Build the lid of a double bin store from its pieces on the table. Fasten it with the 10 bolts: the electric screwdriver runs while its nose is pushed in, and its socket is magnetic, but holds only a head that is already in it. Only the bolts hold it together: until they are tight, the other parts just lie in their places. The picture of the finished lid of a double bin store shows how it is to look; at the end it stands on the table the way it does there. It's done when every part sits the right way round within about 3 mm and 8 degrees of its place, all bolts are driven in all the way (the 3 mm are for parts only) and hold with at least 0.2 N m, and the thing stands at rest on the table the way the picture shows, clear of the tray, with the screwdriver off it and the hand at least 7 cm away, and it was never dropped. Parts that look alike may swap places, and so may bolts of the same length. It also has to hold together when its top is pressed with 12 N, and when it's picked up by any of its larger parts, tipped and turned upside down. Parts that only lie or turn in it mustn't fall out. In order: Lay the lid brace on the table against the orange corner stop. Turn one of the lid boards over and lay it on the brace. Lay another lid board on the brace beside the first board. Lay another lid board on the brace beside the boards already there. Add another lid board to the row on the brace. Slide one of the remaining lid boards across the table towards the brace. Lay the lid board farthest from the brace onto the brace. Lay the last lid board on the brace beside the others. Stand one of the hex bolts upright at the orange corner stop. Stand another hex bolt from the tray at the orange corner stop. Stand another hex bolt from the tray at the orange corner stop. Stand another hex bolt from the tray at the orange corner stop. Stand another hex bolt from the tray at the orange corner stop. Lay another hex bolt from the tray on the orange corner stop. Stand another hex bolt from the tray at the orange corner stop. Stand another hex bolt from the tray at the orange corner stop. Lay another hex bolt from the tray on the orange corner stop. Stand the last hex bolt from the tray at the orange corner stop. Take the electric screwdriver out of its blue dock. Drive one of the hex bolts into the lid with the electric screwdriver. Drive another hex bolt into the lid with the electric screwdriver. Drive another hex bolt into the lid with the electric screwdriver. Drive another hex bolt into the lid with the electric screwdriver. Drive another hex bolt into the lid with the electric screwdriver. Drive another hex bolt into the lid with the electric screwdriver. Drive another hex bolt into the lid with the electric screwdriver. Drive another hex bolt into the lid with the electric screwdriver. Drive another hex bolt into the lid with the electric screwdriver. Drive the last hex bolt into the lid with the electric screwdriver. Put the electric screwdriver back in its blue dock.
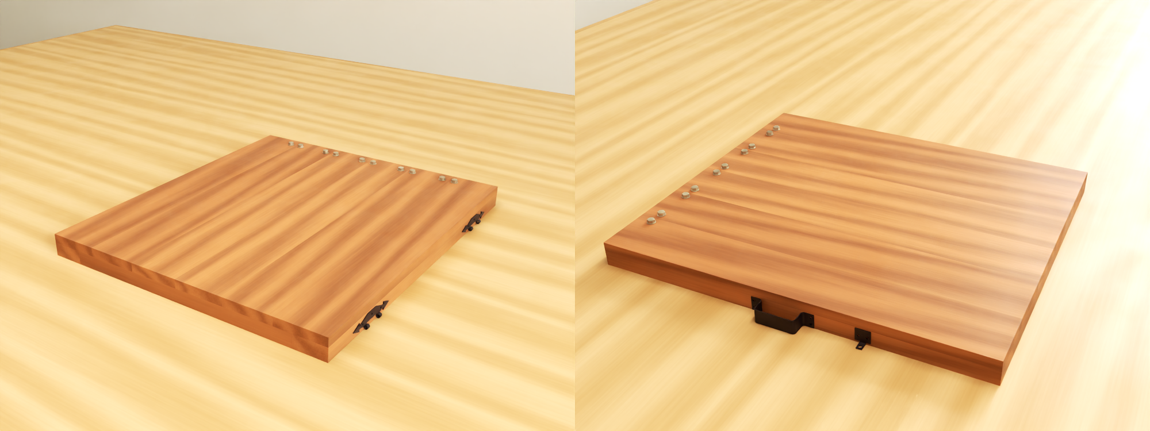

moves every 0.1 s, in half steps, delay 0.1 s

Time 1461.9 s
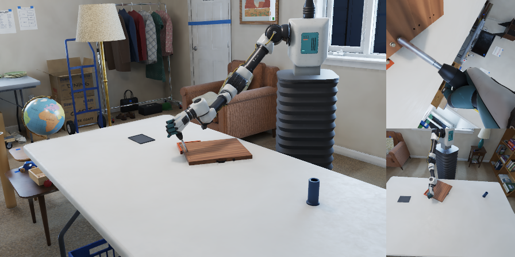C517 R456640698411542517491519402000t535564602i520538568m506537567r491534562l477534557e554593769

R504494498502500494500
R506490500i501509489r499509491
hold
hold
hold
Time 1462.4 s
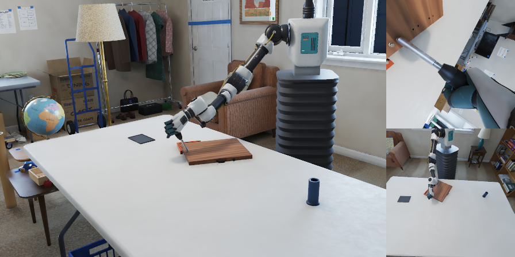C517 R456640698412544517491520402000t535564602i520538568m506537567r491534563l477534557e554593768

R502494502
hold
hold
Rr499509489
hold
Rm499508490
hold
hold
hold
hold
Rm500508490r500508488
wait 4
